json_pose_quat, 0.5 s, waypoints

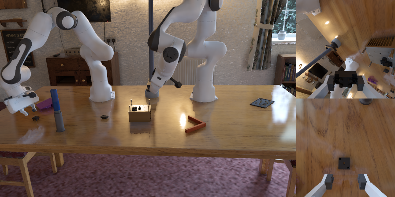R 436 -672 55, 11 54 -84, 98 -19 0, 46. L 404 92 226, -74 -21 -64, 65 -46 -60, 39. Camera 1678 177 585, -93 -12 -34, -11 99 -4
{"right": {"position": [0.436, -0.672, 0.055], "rotation": [0.181, -0.741, -0.608, -0.220], "gripper": 0.046}, "left": {"position": [0.404, 0.092, 0.226], "rotation": [0.131, -0.753, -0.501, 0.406], "gripper": 0.039}}

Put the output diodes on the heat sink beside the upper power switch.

{"right": {"position": [0.437, -0.672, 0.055]}, "left": {"position": [0.413, 0.029, 0.156], "rotation": [0.064, -0.728, -0.671, 0.125], "gripper": 0.029}}
